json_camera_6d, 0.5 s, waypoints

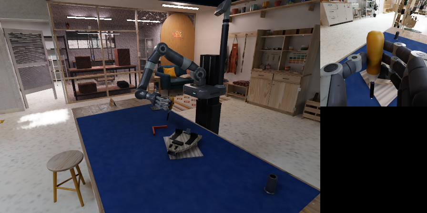R 75 -21 1340, 86 32 -40, -48 26 -83, 28, tips 0 -26 175, 30 26 178, 0 26 178, -30 25 177. Base. Camera 690, -2 -94 -33
{"arm": {"position": [0.075, -0.021, 1.340], "rotation": [0.166, -0.910, -0.381, -0.485, 0.261, -0.835], "gripper": 0.028, "thumb": [0.000, -0.026, 0.175], "index": [0.030, 0.026, 0.178], "middle": [0.000, 0.026, 0.178], "ring": [-0.030, 0.025, 0.177]}, "base": [0.000, 0.000, 0.000]}

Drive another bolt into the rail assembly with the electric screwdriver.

{"arm": {"position": [0.132, 0.008, 1.264], "rotation": [-0.013, -0.946, -0.323, -0.507, 0.285, -0.814], "gripper": 0.013, "thumb": [0.000, -0.004, 0.166], "index": [0.030, 0.013, 0.174], "middle": [0.000, 0.014, 0.174], "ring": [-0.030, 0.012, 0.173]}, "base": [0.000, 0.000, 0.000]}
